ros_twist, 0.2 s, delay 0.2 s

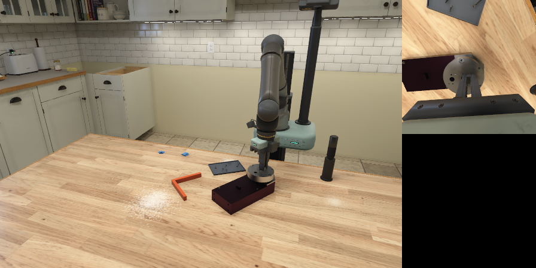R 591 7 97, 0 0 -100, -82 57 0, 7. Base. Camera 1518 95 608, -87 -32 -38, -34 94 -2

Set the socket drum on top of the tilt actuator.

twist: {linear: {x: -0.002, y: 0.000, z: -0.007}, angular: {x: 0.00, y: 0.00, z: 0.00}}
gripper: {position: 0.000}
cmd_vel: {linear: {x: 0.000, y: 0.000}, angular: {z: 0.00}}
